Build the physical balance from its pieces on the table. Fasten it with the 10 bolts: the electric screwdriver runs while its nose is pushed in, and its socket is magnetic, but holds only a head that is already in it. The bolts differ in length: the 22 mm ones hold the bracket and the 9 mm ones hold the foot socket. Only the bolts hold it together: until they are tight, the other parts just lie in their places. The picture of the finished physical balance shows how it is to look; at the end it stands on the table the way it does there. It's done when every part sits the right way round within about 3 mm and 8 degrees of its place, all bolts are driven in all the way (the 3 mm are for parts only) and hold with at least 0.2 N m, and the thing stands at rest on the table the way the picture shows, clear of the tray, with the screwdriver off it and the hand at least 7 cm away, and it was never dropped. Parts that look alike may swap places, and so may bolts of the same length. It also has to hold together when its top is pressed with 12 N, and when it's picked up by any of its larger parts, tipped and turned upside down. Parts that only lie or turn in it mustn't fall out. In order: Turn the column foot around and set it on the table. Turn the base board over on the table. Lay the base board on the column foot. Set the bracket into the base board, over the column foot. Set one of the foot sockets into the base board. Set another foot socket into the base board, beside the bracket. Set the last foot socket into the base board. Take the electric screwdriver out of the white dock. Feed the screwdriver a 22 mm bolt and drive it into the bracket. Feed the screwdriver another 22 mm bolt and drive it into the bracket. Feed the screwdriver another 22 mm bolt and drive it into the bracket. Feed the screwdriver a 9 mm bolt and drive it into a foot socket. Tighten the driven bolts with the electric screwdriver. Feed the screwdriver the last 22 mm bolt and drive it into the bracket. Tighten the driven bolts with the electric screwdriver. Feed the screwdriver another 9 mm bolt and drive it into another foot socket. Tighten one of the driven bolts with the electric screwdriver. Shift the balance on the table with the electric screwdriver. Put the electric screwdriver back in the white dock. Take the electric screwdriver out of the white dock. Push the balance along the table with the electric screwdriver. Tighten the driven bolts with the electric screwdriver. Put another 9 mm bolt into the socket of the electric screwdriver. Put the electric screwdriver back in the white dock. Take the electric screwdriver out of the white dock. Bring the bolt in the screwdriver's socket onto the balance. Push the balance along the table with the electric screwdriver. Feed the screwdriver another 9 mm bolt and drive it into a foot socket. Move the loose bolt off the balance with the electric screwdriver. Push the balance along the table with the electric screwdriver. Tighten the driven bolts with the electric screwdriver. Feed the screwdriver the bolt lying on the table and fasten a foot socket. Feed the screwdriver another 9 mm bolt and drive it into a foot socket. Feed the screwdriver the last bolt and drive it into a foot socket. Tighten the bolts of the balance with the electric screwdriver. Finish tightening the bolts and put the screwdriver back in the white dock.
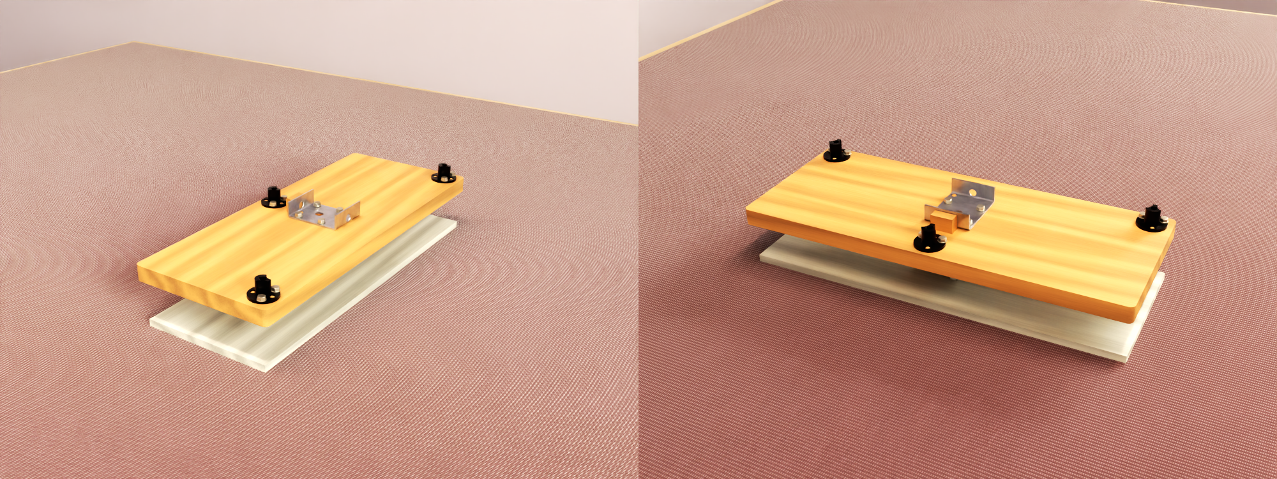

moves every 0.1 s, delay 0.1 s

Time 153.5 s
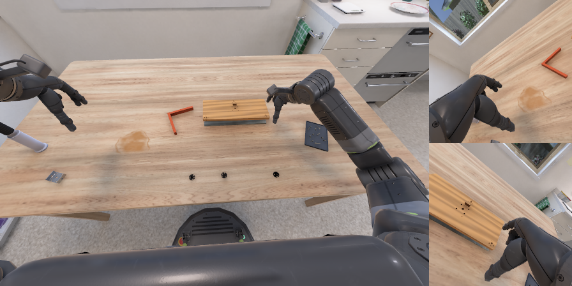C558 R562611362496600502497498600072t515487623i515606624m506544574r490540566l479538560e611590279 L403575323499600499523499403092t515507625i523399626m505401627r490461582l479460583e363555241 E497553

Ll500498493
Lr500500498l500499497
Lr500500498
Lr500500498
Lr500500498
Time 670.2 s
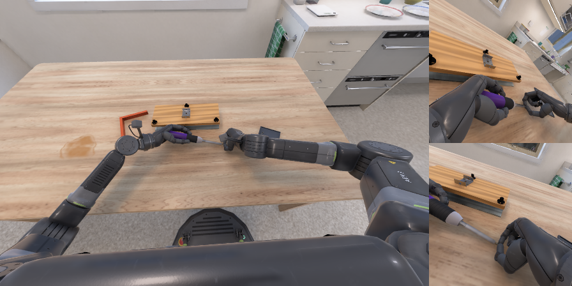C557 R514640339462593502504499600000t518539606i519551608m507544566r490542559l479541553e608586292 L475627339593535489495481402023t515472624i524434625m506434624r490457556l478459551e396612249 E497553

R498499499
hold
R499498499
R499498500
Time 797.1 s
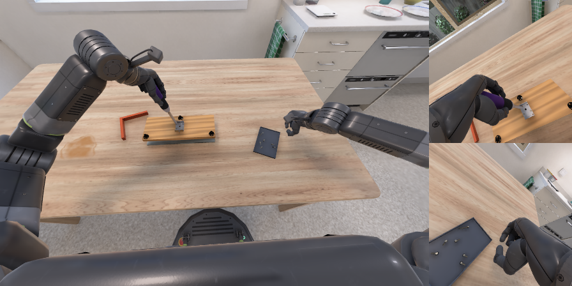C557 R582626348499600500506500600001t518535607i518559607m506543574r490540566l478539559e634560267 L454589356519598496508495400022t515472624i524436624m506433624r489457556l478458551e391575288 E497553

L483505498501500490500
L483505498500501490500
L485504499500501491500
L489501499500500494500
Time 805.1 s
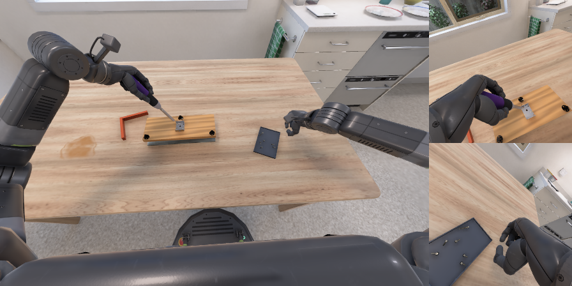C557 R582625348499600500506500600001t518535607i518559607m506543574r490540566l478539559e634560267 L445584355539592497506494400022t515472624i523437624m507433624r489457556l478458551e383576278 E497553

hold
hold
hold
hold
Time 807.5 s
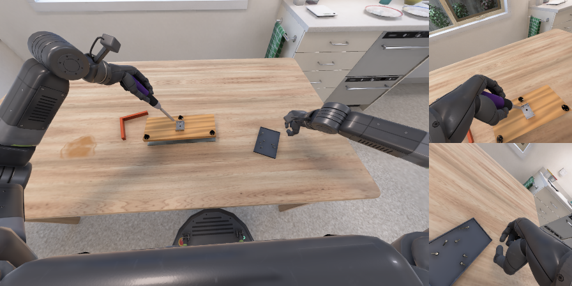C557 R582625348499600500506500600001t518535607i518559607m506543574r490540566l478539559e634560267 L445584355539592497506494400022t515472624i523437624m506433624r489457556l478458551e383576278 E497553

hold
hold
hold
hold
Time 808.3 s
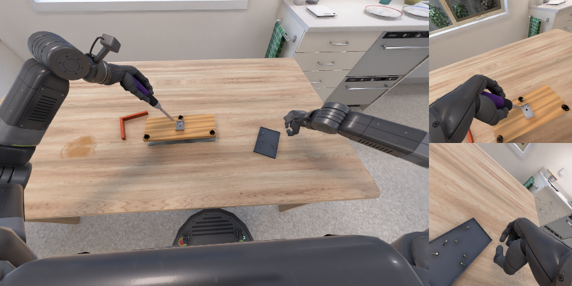C557 R582625348499600500506500600001t518535607i518559607m506543574r490540566l478539559e634560267 L445584355539592497506494400022t515472624i523437624m506433624r489457556l478458551e383576278 E497553

hold
hold
hold
hold
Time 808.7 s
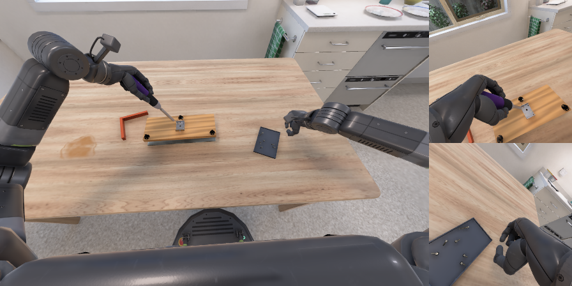C557 R582625348499600500506500600001t518535607i518559607m506543574r490540566l478539559e634560267 L445584355539592497506494400022t515472624i523437624m506433624r489457556l478458551e383576278 E497553

hold
hold
hold
hold
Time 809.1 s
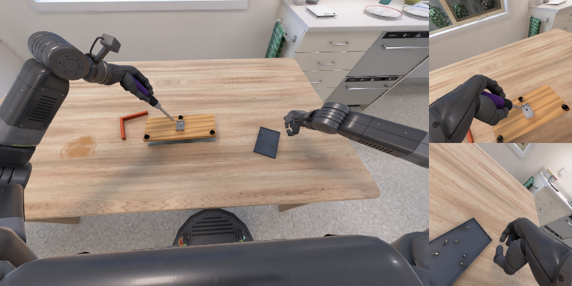C557 R582625348499600500506500600001t518535607i518559607m506543574r490540566l478539559e634560267 L445584355539592497506494400022t515472624i523437624m506433624r489457556l478458551e383576278 E497553

hold
hold
hold
hold
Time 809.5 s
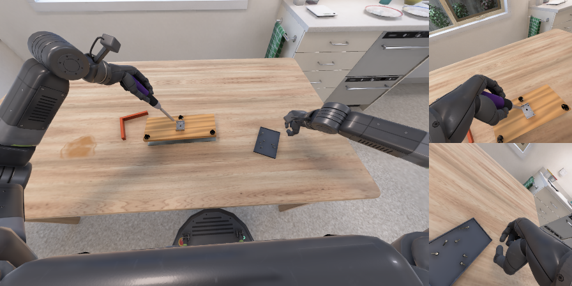C557 R582625348499600500506500600001t518535607i518559607m506543574r490540566l478539559e634560267 L445584355539592497506494400022t515472624i523437624m506433624r489457556l478458551e383576278 E497553

hold
hold
hold
hold
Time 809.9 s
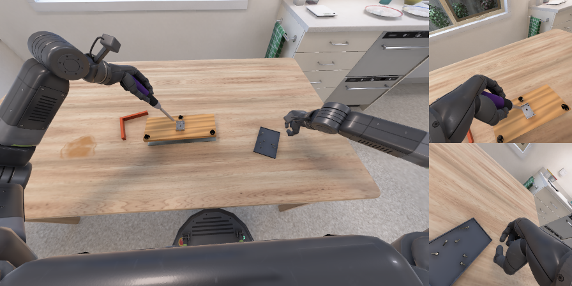C557 R582625348499600500506500600001t518535607i518559607m506543574r490540566l478539559e634560267 L445584355539592497506494400022t515472624i523437624m506433624r489457556l478458551e383576278 E497553

Lt500480494
hold
hold
hold
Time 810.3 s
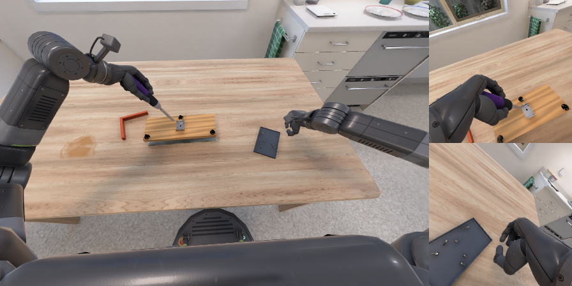C557 R582625348499600500506500600001t518535607i518559607m506543574r490540566l478539559e634560267 L445584355539592497506494400022t515472624i523437624m506433624r489457556l478458551e383576278 E497553

hold
hold
hold
hold
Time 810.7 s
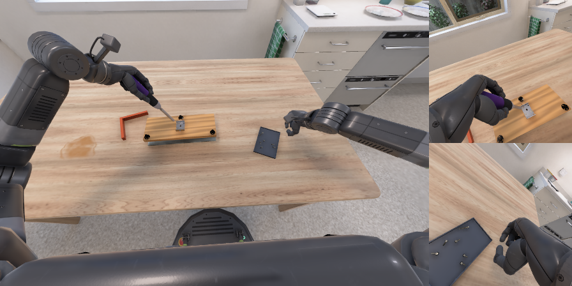C557 R582625348499600500506500600001t518535607i518559607m506543574r490540566l478539559e634560267 L445584355539592497506494400022t515472624i523437624m506433624r489457556l478458551e383576278 E497553

hold
hold
hold
hold
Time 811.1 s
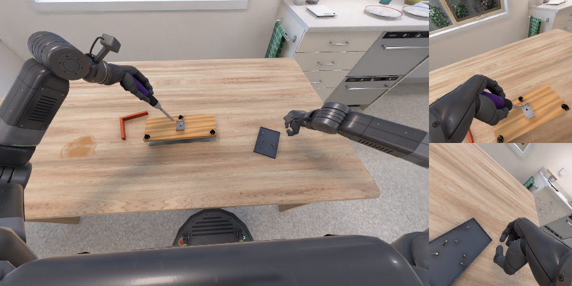C557 R582625348499600500506500600001t518535607i518559607m506543574r490540566l478539559e634560267 L445584355539592497506494400022t515472624i523437624m506433624r489457556l478458551e383576278 E497553

hold
hold
hold
hold
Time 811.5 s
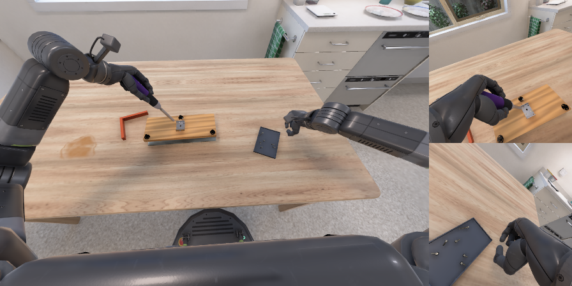C557 R582625348499600500506500600001t518535607i518559607m506543574r490540566l478539559e634560267 L445584355539592497506494400022t515472624i523437624m506433624r489457556l478458551e383576278 E497553

hold
hold
hold
hold
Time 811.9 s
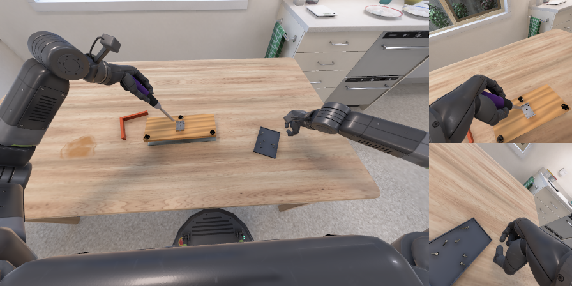C557 R582625348499600500506500600001t518535607i518559607m506543574r490540566l478539559e634560267 L445584355539592497506494400022t515472624i523437624m506433624r489457556l478458551e383576278 E497553

hold
hold
hold
L501497499500500501500
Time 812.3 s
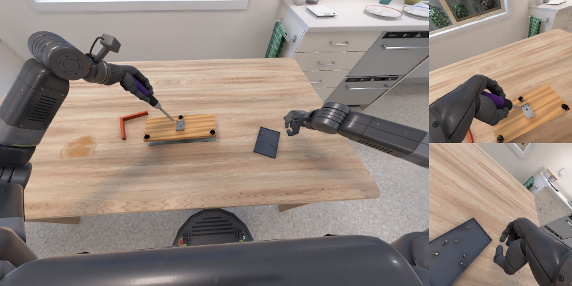C557 R582625348499600500506500600001t518535607i518559607m506543574r490540566l478539559e634560267 L445584355539592497506494400022t515472624i523437624m506433624r489457556l478458551e383576278 E497553

L505496498500500503500
L512495497499500507500
L522494496498500513500
L530493495498501518500
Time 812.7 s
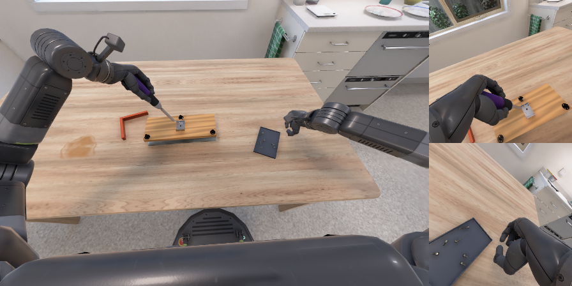C557 R582625348499600500506500600001t518535607i518559607m506543574r490540566l478539559e634560267 L448584355533594496507493400022t515472624i523437624m506433624r489457556l478458551e387575283 E497553

L536493494498501521500
L535495493499501520500m500510496
L528498494499500516500
L518501496499500511500
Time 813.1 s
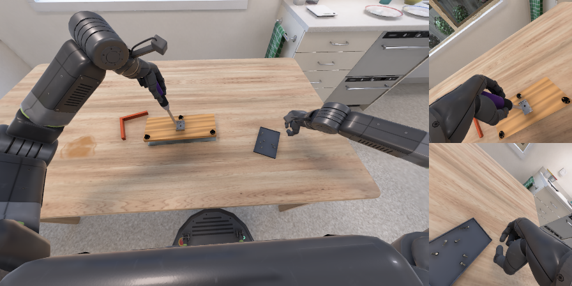C557 R582626348499600500506500600001t518535607i518559607m506543574r490540566l478539559e634560267 L459582353510599494507493401022t515473624i523437624m507433624r489457556l478458551e396570294 E497553

L508502498499500506500
L502501499
L499500499
hold
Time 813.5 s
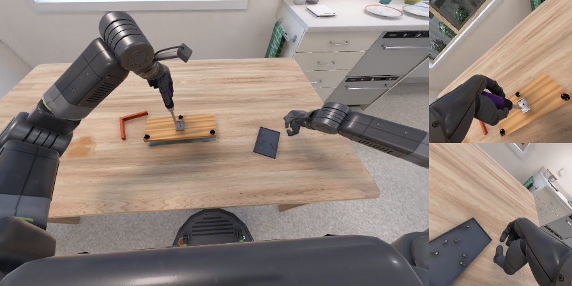C557 R582626348499600500506500600001t518535607i518559607m506543574r490540566l478539559e634560267 L463583352499600493508493401022t515473624i523437624m507433624r489457556l478458551e402568299 E497553

hold
hold
hold
hold
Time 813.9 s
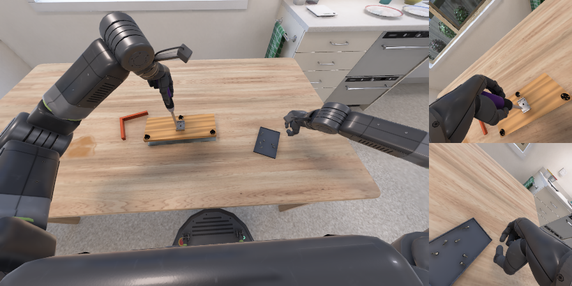C557 R582625348499600500506500600001t518535607i518559607m506543574r490540566l478539559e634560267 L463584352499600493508493401022t515473624i523437624m507433624r489457556l478458551e402569299 E497553

hold
hold
hold
hold
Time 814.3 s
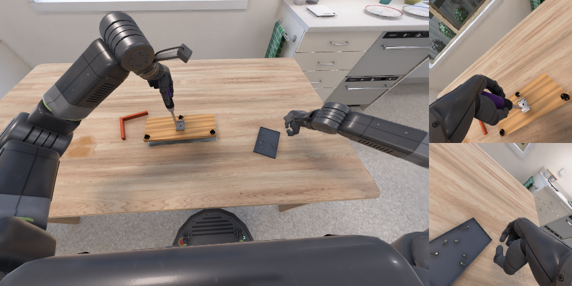C557 R582626348499600500506500600001t518535607i518559607m506543574r490540566l478539559e634560267 L463584352499600493508493401022t515473624i523437624m507433624r489457556l478458551e402569299 E497553

hold
hold
hold
hold
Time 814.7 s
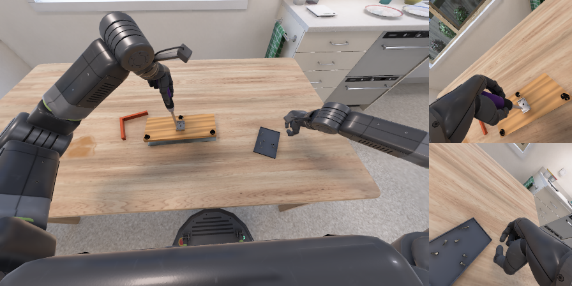C557 R582626348499600500506500600001t518535607i518559607m506543574r490540566l478539559e634560267 L463584352499600493508493401022t515473624i523437624m507433624r489457556l478458551e402569299 E497553

hold
hold
hold
hold
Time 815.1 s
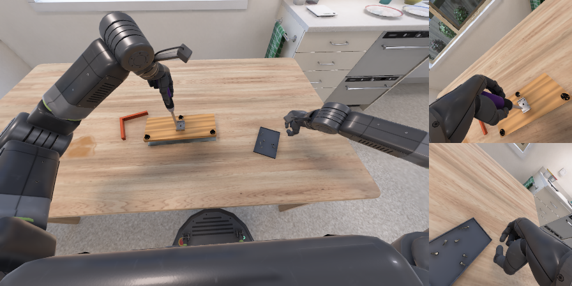C557 R582625348499600500506500600001t518535607i518559607m506543574r490540566l478539559e634560267 L463584352499600493508493401022t515473624i523437624m507433624r489457556l478458551e402569299 E497553

hold
Li499509497
hold
hold
